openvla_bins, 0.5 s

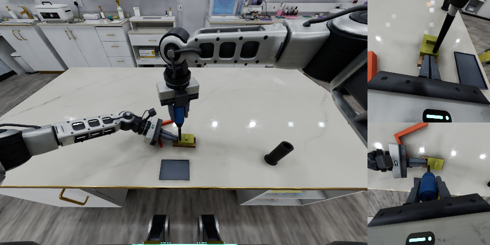R -16 -25 421, 0 67 75, 95 -23 20, 37. L -43 69 546, 87 37 32, -7 75 -66, 2. Base. Head 0 48. Camera 1241, 0 -67 -74

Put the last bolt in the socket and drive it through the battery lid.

128 128 128 128 128 128 63 128 128 128 128 128 128 14 128 128 128 128 128
